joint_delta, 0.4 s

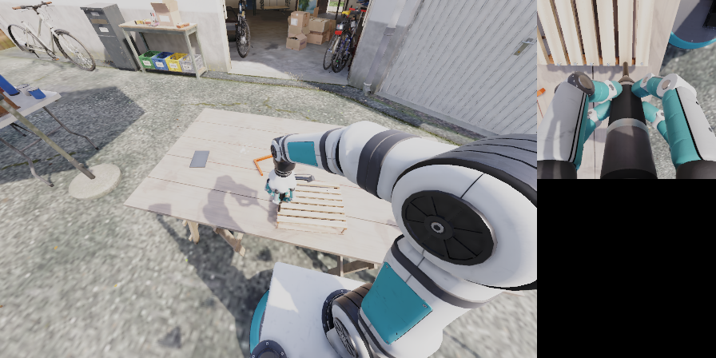R joints -35 7 121 0 51 -98, 414 246 978, 2 0 -100, -68 73 -1, 28, tips 0 -22 145, 22 -6 145, 12 19 144, -14 17 144, -21 -8 145. Torso joints 637. Base. Head 13 51. Camera 15 206 1577, 61 14 -78, 22 -97 0

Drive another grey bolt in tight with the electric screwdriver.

R489529458486547522485t503527482i462516467m479464466r522472473l530510478 B500500500
